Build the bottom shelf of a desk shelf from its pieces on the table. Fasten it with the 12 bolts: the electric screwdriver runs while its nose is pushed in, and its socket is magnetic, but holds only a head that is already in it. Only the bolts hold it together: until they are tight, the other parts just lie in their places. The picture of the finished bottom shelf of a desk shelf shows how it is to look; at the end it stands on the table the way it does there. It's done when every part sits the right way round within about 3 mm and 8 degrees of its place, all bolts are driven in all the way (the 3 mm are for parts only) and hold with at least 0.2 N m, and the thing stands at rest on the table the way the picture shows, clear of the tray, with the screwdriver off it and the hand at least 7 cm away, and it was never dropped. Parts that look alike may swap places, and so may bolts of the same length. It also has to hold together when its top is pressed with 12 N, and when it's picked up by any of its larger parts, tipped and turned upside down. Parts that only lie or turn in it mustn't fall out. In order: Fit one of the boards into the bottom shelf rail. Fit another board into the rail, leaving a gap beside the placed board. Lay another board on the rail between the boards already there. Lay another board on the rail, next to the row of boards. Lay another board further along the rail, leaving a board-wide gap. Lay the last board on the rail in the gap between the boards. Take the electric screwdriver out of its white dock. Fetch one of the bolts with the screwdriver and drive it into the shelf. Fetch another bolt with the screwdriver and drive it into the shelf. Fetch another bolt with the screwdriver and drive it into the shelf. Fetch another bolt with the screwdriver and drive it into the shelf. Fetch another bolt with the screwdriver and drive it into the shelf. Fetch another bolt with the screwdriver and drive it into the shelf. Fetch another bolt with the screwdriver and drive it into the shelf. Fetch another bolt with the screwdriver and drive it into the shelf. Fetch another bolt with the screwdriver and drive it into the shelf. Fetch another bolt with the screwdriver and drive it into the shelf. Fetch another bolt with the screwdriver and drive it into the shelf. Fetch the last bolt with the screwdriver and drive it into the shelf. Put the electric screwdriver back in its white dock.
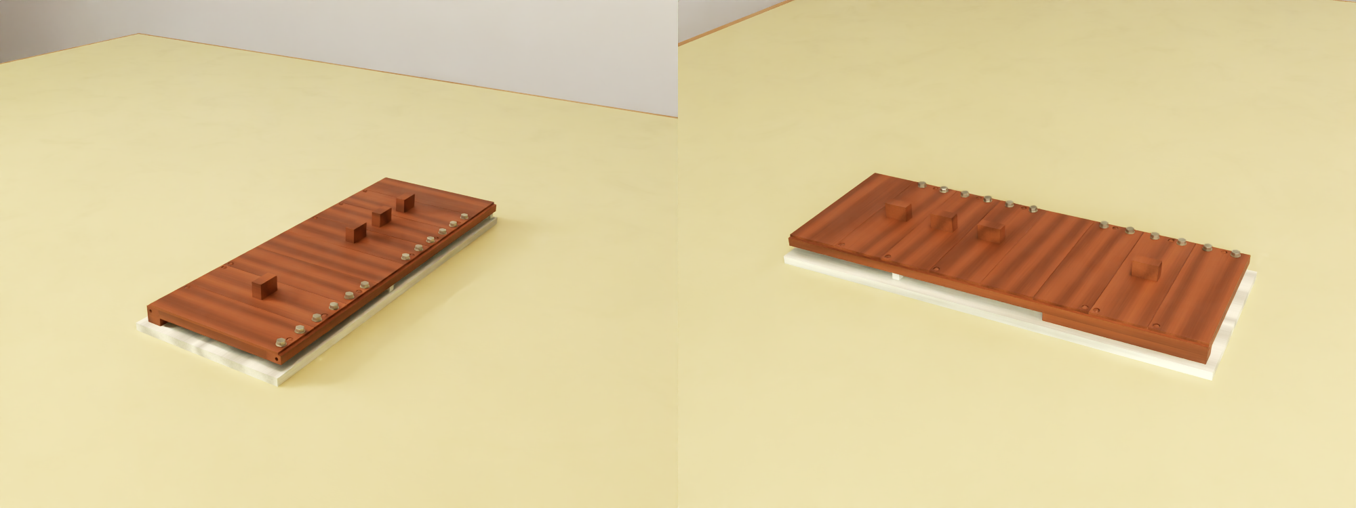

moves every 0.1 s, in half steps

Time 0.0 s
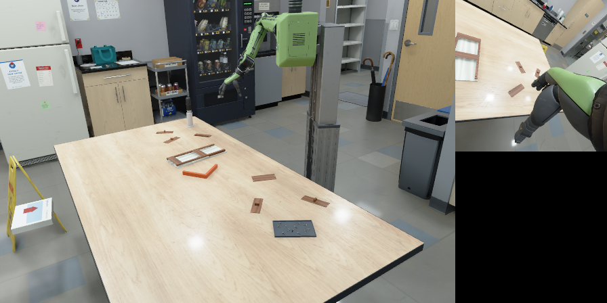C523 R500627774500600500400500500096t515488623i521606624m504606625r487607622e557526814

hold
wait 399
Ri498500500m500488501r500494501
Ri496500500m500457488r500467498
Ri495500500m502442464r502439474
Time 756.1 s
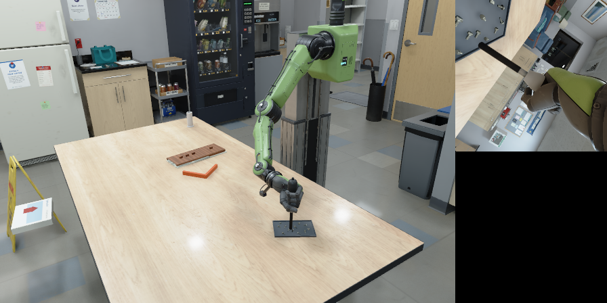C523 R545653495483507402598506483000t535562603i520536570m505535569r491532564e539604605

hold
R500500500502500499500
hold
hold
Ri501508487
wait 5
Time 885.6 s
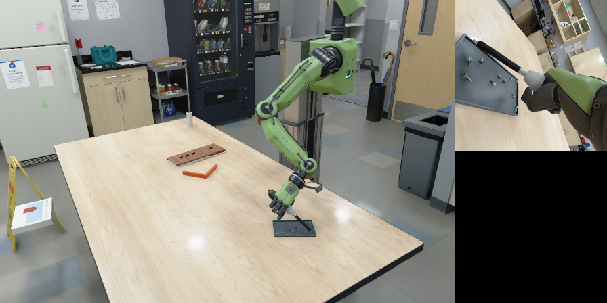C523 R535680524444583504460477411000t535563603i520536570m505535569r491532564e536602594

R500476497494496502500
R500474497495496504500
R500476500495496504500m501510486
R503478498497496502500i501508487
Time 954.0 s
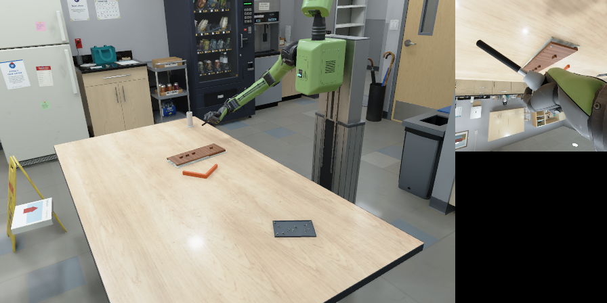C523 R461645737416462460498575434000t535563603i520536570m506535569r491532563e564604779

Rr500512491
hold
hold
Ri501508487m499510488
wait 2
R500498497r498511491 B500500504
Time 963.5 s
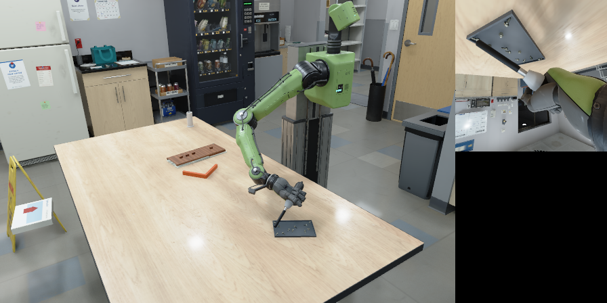C523 R560660520543462418566575500000t535563603i520536569m506536569r491532563e515619622

Rm501510488
hold
Rr500511491
hold
hold
Rm500510488
hold
hold
Rr499511491
hold
hold
Rm499510488
hold
Ri501508488
Rr498511491
hold
Rm500510488
hold
hold
hold
hold
Rr499511490
hold
hold
hold
Rm501510488r500512491
hold
hold
Rm500510488
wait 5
Rr498511491
hold
hold
hold
Ri502507488
Rm499510488
hold
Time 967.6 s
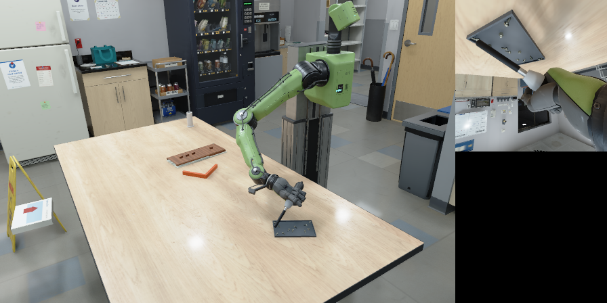C523 R560660520543462418566575500000t535563603i520536570m505536569r490532563e515619622

R503500498500502500500
R508504491500506500500m500510488
R510506490499508498500
R509504493498506497500r499511491
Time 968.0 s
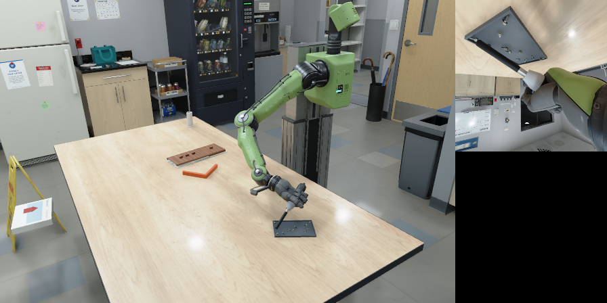C523 R561661518539461417567574497000t535563603i520536570m505536569r490532563e516621622

R509504495496506495500
R509504495496504495500
R508504497496504495500i501508488
R508504497498504497500
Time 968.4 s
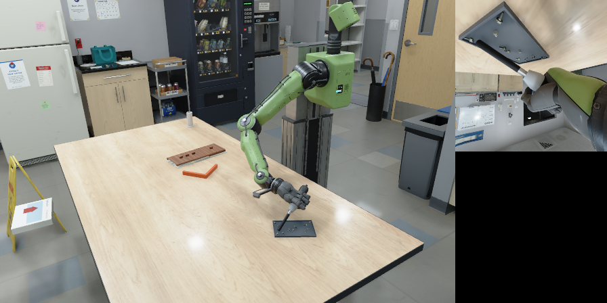C523 R563661518535457417569572492000t535563603i520536570m505536569r491532563e519626623

R505504496496504498500r500512491
R500504497
R499504498499502498500
R499502498499502498500
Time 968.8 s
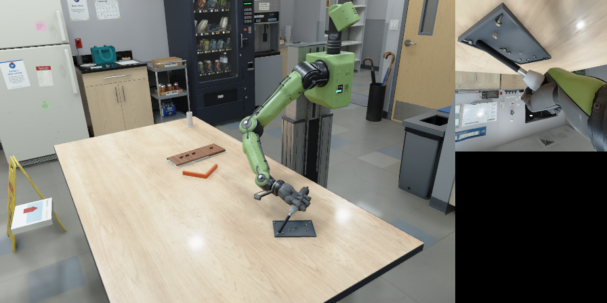C523 R563662517533454417570570489000t535563603i520536570m505536569r491532563e521629624

R498500497499502498500
hold
R499500498
hold
Rr499511490
hold
R500498500m501510488
hold
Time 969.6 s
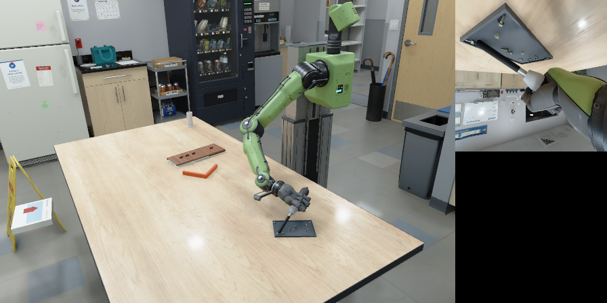C523 R562662516532454417570570488000t535563603i520536569m506536569r491532563e522630623

Rr498511491
Rm500510488
hold
hold
Ri501508488
hold
hold
hold
Rr499512491
hold
hold
R500500500502500499500
hold
Rr500511491
Rm499510488
hold
hold
Rm500510488
hold
Rr499511491
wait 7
Rm501510488
hold
hold
hold
Rm500510488
hold
hold
Rr498511490
Ri501507487
hold
hold
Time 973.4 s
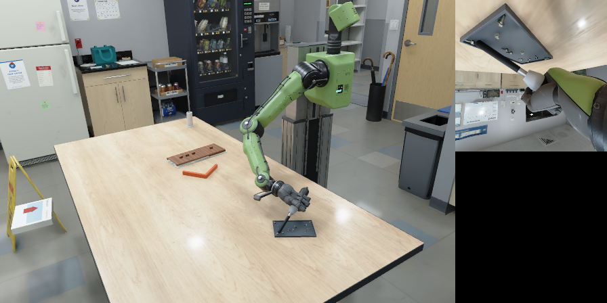C523 R562662516532454417570570488000t535563603i520536569m506536569r491532563e522630623

hold
hold
Rr499512491
hold
hold
hold
Ri501508488
Rr500512491
hold
Rm499510488
hold
hold
Rm500510488
hold
Rr499511491
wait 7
Rm501510488
hold
R500498500r498511491
R498496501
R497492500503498500500
hold
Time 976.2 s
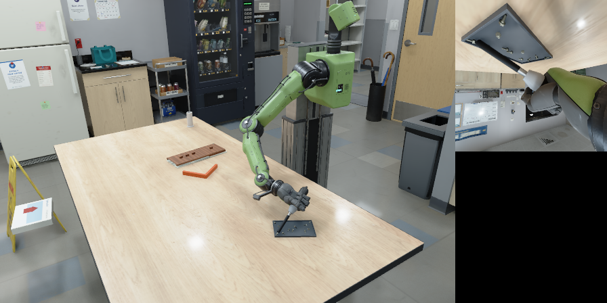C523 R562662516532454417570570489000t535563603i520536569m506536569r490532563e522629623

R498496497500498500500
R498498497i502508488
R498498494m500510488r499511491
R498496497500502500500
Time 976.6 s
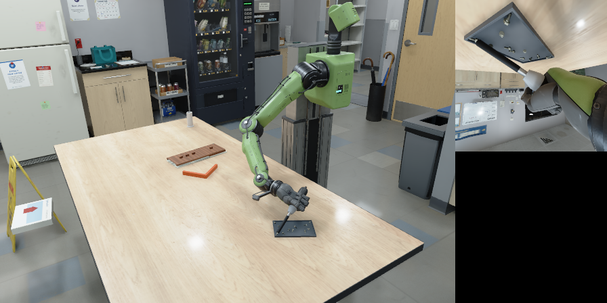C523 R561661516532454417571570489000t535563603i520536569m506536569r490532563e521629622

R499498498
R499498498
R498498497500500500500
R498498497
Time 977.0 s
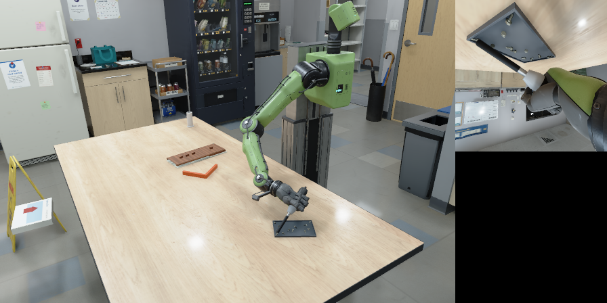C523 R560661515532453417571570488000t535563603i520536569m506536569r490532563e522629622

R498498497500500500500r500511491
Ri501508488m499510488
R500500500500500500500
hold
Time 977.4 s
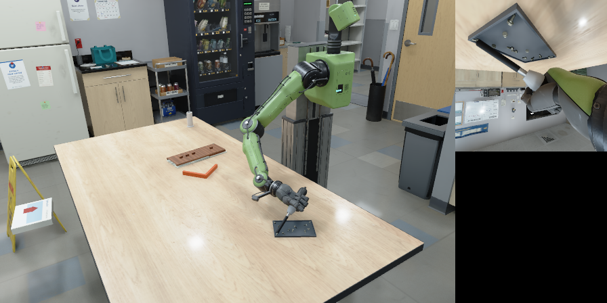C523 R560661515531453418571569487000t535563603i520537569m505536569r491532563e522629622

R500502500500500500500
hold
R500502500500500500500
R499500498r499511491
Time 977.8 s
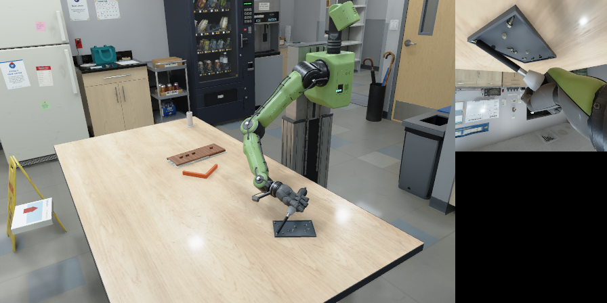C523 R560662515530452417571569487000t535563603i520536569m505536569r491532563e523630622

R499500498500500500500
R499498498m500510489
R499498498
R499496498
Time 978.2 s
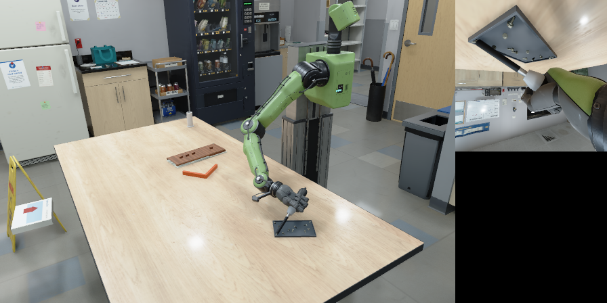C523 R560662515530452417571569486000t535563603i520537569m505536569r491532563e523630622

hold
R497496500
hold
R497496500500498503500
R497494500m501510488
